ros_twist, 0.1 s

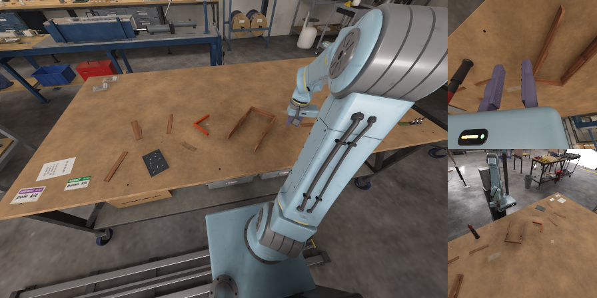R 424 -198 236, 0 0 -100, 33 94 0, 26. Base. Camera 13 170 675, 60 -12 -79, -20 -98 0

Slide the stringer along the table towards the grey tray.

twist: {linear: {x: 0.133, y: 0.159, z: -0.102}, angular: {x: -0.02, y: 0.00, z: -0.32}}
gripper: {position: 0.026}
cmd_vel: {linear: {x: 0.000, y: 0.000}, angular: {z: 0.00}}
